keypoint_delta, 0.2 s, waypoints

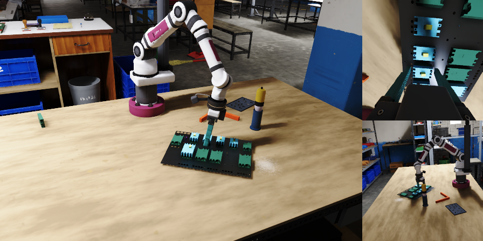R 118 593 972, -14 99 3, -23 -1 -97, 63. Camera 621, 1 47 88, 100 -2 0

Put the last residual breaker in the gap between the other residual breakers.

R500500500499501501499501501
